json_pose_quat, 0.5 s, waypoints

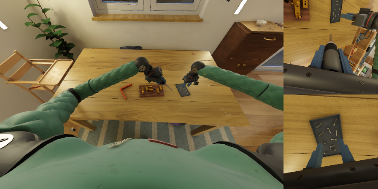R 674 -373 88, -1 1 -100, -27 96 1, 38. L 579 -125 241, 0 -71 -71, 0 -71 71, 31. Camera 133 0 763, 54 3 -84, 4 -100 0
{"right": {"position": [0.674, -0.373, 0.088], "rotation": [0.002, 0.137, -0.991, -0.005], "gripper": 0.038}, "left": {"position": [0.579, -0.125, 0.241], "rotation": [0.382, 0.924, 0.002, -0.002], "gripper": 0.031}}

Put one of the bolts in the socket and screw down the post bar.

{"right": {"position": [0.664, -0.375, 0.044], "rotation": [-0.001, 0.251, -0.968, -0.002], "gripper": 0.027}, "left": {"rotation": [0.383, 0.924, 0.002, -0.002], "gripper": 0.021}}
